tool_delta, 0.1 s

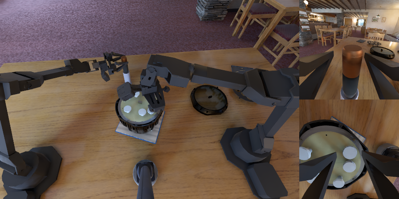R 10 452 299, 0 100 0, 30 0 -95, 46. L -136 482 618, 93 7 37, 37 0 -93, 56. Head -6 54. Camera 659, 0 81 59, 100 0 0

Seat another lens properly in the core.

R499500503500500500500 L500500500500500500499
